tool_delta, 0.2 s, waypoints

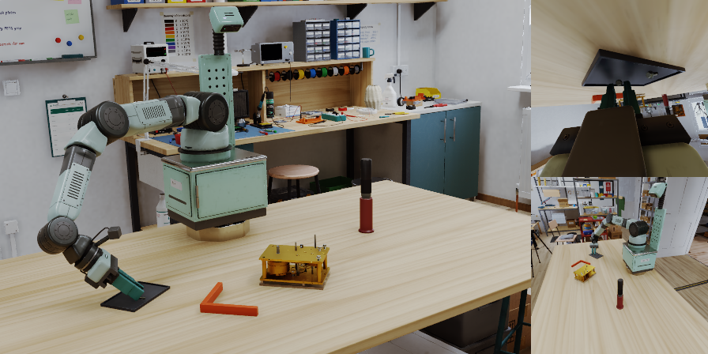R -324 599 1441, 71 69 15, -21 0 98, 17. Camera 624, -1 23 97, 100 4 0

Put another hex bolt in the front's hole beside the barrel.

R500500500501500501483
